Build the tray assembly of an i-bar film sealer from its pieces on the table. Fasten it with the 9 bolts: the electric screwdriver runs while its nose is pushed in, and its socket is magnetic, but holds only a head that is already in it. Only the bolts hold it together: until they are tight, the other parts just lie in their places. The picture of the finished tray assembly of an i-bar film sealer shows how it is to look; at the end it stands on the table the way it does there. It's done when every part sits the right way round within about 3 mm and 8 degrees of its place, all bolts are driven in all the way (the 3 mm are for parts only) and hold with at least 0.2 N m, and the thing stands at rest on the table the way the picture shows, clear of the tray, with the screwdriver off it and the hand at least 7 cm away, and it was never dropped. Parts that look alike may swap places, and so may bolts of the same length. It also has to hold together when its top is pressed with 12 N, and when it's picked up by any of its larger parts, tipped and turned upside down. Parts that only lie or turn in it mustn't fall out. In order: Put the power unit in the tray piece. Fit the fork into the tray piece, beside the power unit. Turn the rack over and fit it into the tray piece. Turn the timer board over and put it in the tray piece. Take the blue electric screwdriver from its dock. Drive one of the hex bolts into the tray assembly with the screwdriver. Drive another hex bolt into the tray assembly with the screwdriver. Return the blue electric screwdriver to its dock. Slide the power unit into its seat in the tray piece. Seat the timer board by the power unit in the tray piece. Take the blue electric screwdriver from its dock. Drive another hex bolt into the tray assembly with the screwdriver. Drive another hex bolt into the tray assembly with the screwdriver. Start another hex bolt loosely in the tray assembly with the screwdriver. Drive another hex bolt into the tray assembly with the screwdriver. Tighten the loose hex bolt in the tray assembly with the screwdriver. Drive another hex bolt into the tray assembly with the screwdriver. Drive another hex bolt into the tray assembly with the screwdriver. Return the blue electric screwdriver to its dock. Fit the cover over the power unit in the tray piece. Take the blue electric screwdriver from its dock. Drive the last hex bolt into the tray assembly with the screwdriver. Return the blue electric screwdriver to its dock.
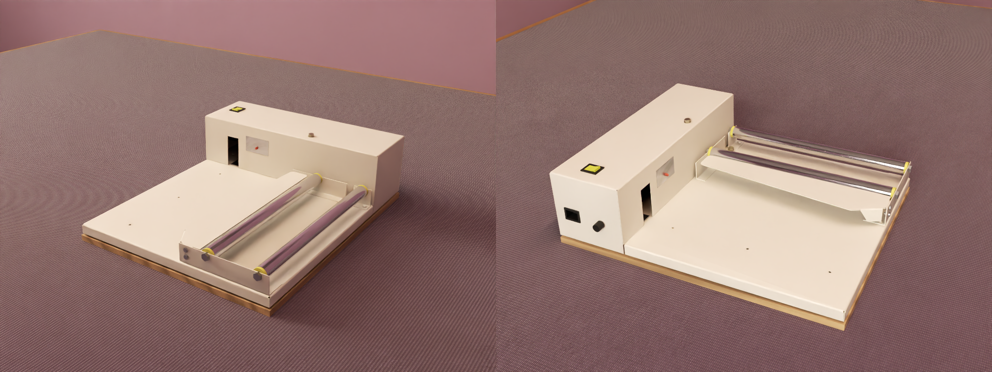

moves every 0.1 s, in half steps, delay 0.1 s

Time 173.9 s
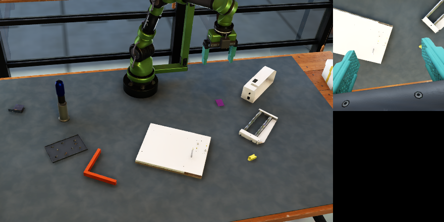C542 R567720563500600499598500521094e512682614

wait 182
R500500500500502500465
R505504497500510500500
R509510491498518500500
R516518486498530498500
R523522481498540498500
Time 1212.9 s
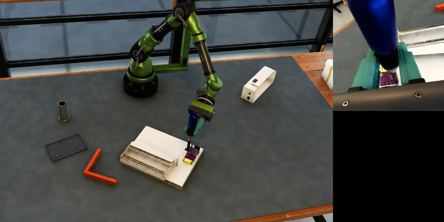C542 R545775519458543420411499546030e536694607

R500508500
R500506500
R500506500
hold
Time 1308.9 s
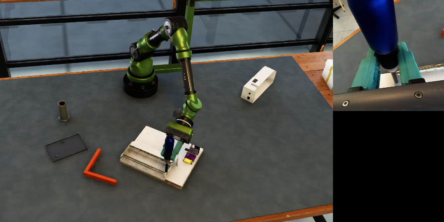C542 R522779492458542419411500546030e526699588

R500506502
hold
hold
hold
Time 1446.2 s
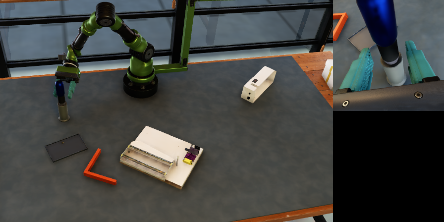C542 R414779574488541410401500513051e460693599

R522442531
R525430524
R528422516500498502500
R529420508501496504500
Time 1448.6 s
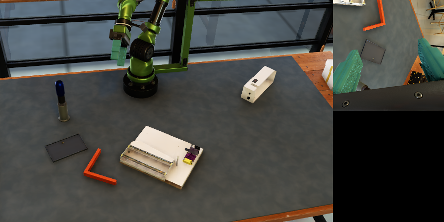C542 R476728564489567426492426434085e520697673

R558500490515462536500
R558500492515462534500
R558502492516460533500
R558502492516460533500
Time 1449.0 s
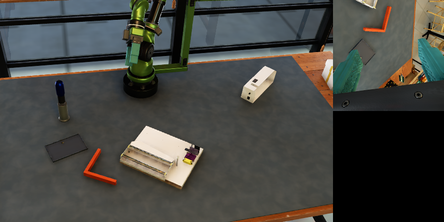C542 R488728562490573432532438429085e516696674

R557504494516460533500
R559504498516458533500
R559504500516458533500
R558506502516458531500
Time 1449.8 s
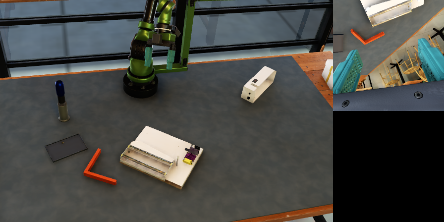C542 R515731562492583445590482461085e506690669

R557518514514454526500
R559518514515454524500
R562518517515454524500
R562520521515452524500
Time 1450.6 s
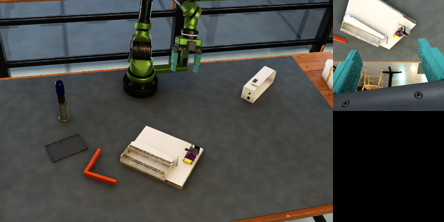C542 R541739571494591459592520532085e498683655

R561528529514450518500
R563528529514450516500
R566530532514450516500
R568530534514450514500
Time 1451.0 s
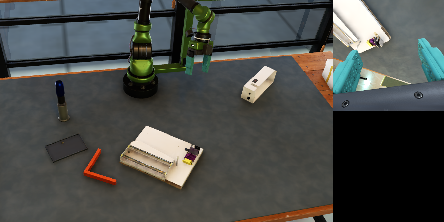C542 R555746577496594467570527567085e498679643

R568532536512448512500
R571532540512448512500
R575532541512448512500
R577534541513448510500
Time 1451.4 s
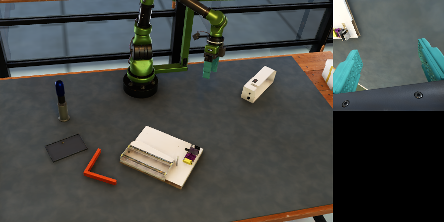C542 R571753586497597475535525590085e502679622

R577536543513448508500
R576536545513450508500
R578534545511450508500
R576532545511450506500
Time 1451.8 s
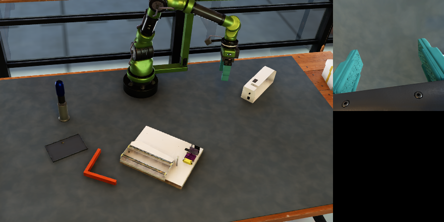C542 R588761596497599483495517598085e516686603

R574534549512450504500
R576532549510452501500
R578530547510452501500
R578530545510452501500e575556486
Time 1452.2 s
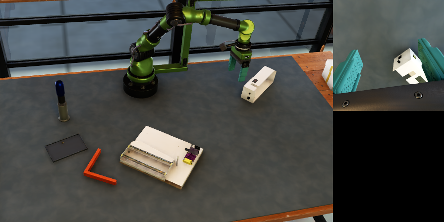C542 R605768607499600490459508591085e533696597

R574532547510454501500
R569530542510458499500
R563526537508462497500
R549520527507472497500
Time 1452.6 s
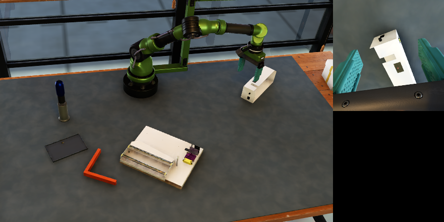C542 R620775617499600498430501572085e548708599

R534514519504480499500
R519506509502490498500
hold
hold
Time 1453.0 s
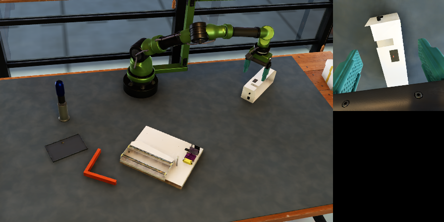C542 R627777621500600500422500562085e552712601

hold
R500500500
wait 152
R504502503500500500486
R509508509
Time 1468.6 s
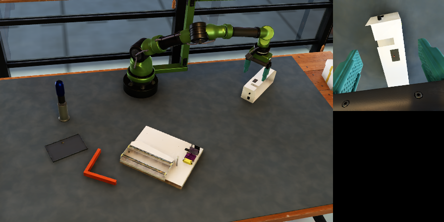C542 R627778621500600500422500563085e552712601

R516516518
R522522527
R526526532
R525532534
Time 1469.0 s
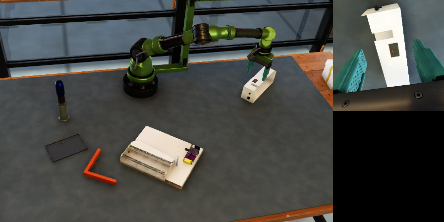C542 R631782626500600500422500563071e557717605

R525532534
R525532534
R524530530
R517528521
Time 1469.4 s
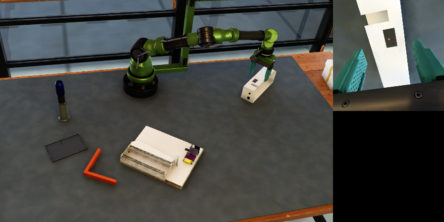C542 R637789633500600500422500563071e563723611

R510526512
R503526505
R500522502
R500516500
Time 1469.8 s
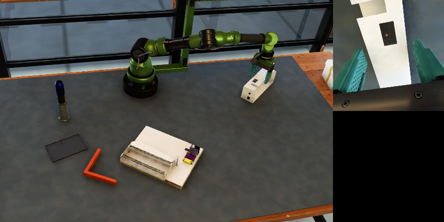C542 R638795635500600500422500563071e564726612

R502510498
hold
R500500500
R500500502500498500460
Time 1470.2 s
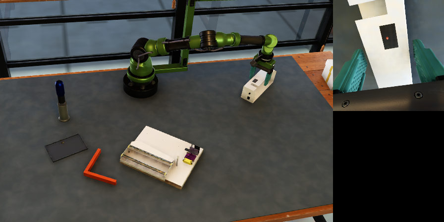C542 R638796635500600500422500563071e564727612

R500500500500498500460
R500500500500500500460
hold
R500500500500500500460
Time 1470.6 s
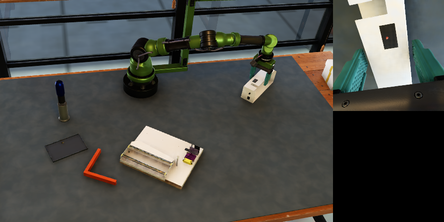C542 R638796635500600500422500562055e564727612

R500500500500500500460
R500500500500500500490
R500500500500500500490
R500500500500500500490
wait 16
R500496500
R500488500
R502476500
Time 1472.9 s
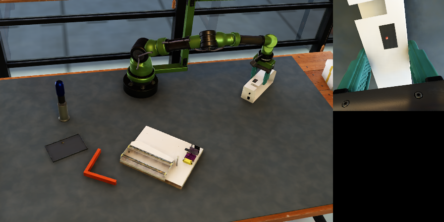C542 R638796635500600500422500562055e564727612

R502464500
R500452500e495488503
R498444500
R498444498
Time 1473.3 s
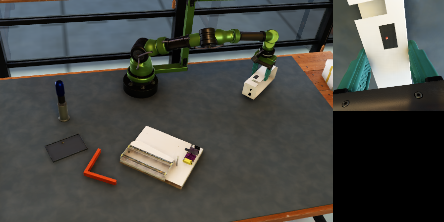C542 R638787635500600500422500562055e563724613

R500454500
R500468498
R500486500
hold
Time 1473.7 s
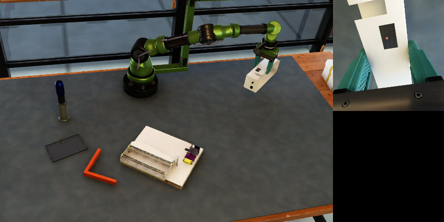C542 R638779635501600500422500562055e562721615

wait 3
R500498500
hold
R498500498
R493504489502504502500
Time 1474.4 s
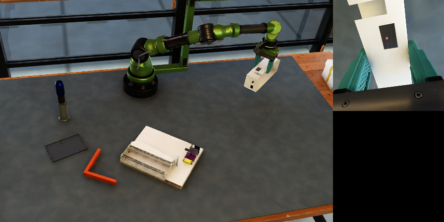C542 R638779635500600500422500562055e562721615

R484508473507512507500
R474514458510518512500
R463518446514524516500e484494459
R456518437520530519500e480490459
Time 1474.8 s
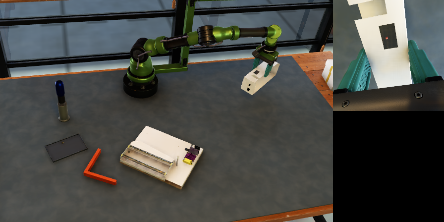C542 R634782628494600506429492570055e560721608

R453514431525534522500e478492454
R450508428531538523500e476496454
R450500428537542523500e476498452
R452490425543546522500e476504452
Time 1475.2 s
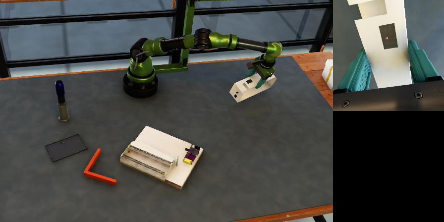C542 R623784612483594530453465581055e555720597

R459478421548548519500e477510450
R463468418550550515500e475516448
R470460413553550510500e471520447
R475454408550550503500e469520449
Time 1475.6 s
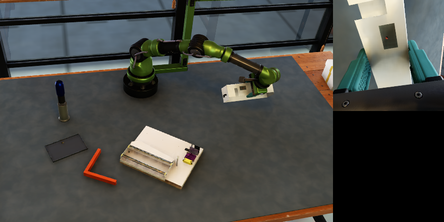C542 R614779594491573567490432573055e549723586

R479450406543548498500e468516453
R482452413537542497500e469514461
R484458427529534496500
R486468445519524495500e479504479
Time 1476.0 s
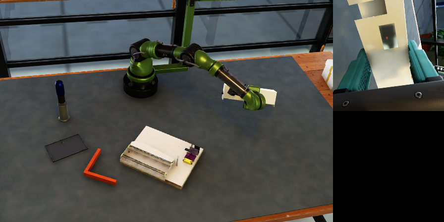C542 R610769575518549585510413548055e542726576

R491480466511514495500
R498492486504506499500
hold
hold
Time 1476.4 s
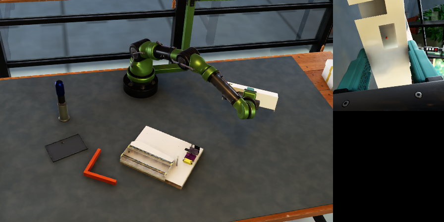C542 R608765568528542586513409540055e541726575

hold
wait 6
R498502500
R500516500
R500534500
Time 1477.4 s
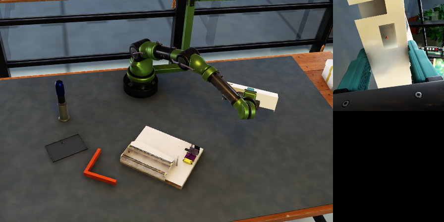C542 R608766568527543586513410541055e541727575

R498558500
R498572500
R498578500
R500570500
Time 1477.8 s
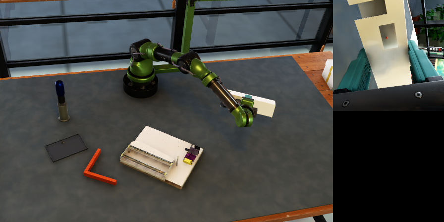C542 R608780568527542586513409540055e542733573

R500558500
R500546500
R500532500
R500518500
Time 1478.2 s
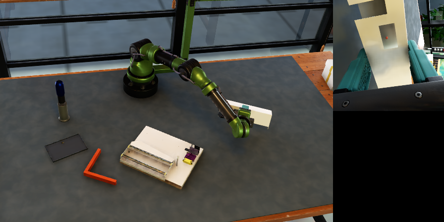C542 R608792568527543586513409541055e543739572

R502506500
hold
R500500500
hold
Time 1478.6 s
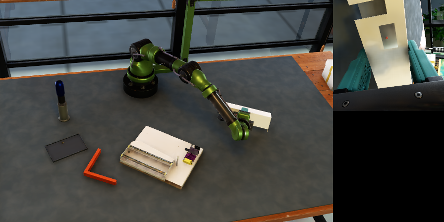C542 R608794568527543586513410541055e544740571

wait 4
R500500500
R500504500
R500506500
R500506500
hold
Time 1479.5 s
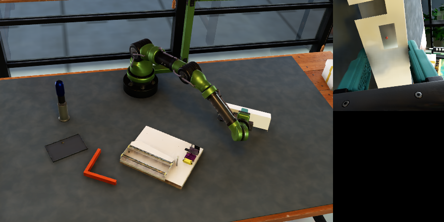C542 R608795568527543586513409541055e544741571

R500502502500500500539
hold
R500500500
hold
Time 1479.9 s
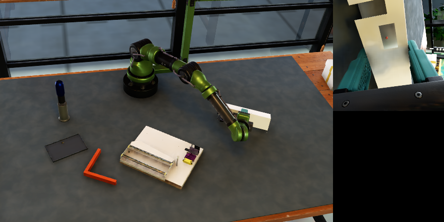C542 R608795568527543586513410541055e544741571

hold
hold
hold
hold
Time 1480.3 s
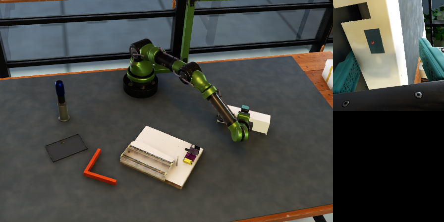C542 R608796568527543586513410541094e544741571

hold
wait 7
R500502498496500501500
R499504494487500504500e508482513
R495504489479500507500
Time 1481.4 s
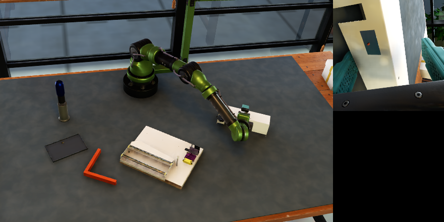C542 R608796568527547584514412545094e545739572

R494506483472500510500
R491502477470500510500
R491496475475500509500
R491486477479500507500
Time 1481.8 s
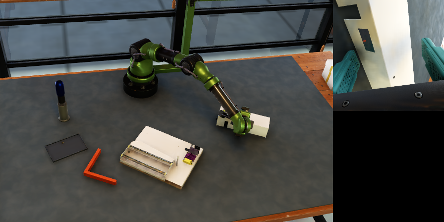C542 R606796563523564573520424561094e545732576

R495474481479500507500
R498468488481500505500
R497472493485500506500
R496482497489500505500
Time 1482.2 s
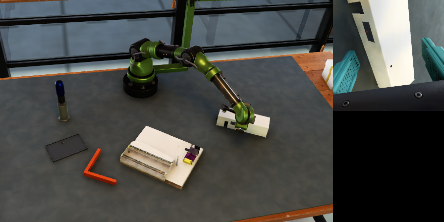C542 R605790560520575563523434571094e545724580

R500490500
hold
hold
hold
hold
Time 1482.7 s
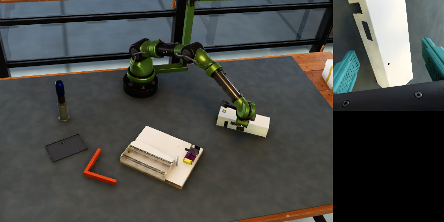C542 R605789560520576561523436573094e545723581

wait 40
R498500502498500500500
R493496507492500503500
R486492514481500507500
R479488523470500510500
